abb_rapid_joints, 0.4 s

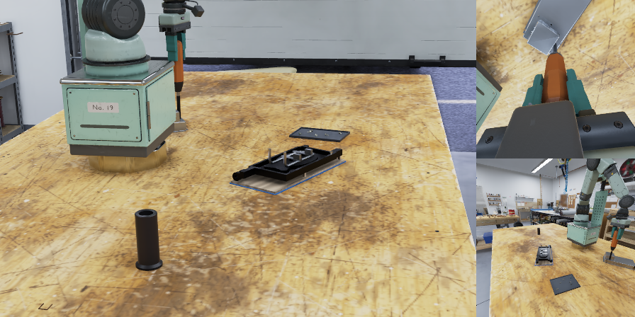R joints -48 28 41 128 -33 35 -51, 46 332 217, 0 0 -100, 26 97 0, 32. Camera 637 -1728 570, -19 94 -30, 98 19 -2
MoveAbsJ [-48.4,28.0,40.8,128.1,-32.7,34.7,-51.3], vmax, fine, tool0;
g_MoveTo 32.3;

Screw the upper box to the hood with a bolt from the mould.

MoveAbsJ [-58.5,37.1,38.2,112.8,-32.2,53.8,-48.8], vmax, fine, tool0;
g_MoveTo 0.6;
